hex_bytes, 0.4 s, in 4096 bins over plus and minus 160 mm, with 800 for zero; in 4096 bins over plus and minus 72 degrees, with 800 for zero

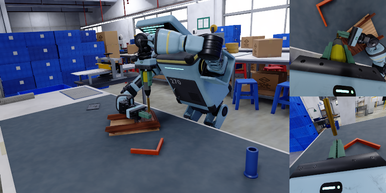R -11 401 1056, 67 5 -74, -74 0 -67, 2. L -6 220 1049, 0 100 0, -67 0 74, 33. Base. Camera 513, -2 27 96, 100 8 0

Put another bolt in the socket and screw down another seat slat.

800800800800800800F5D7FB7F5888800800800FEF800800800
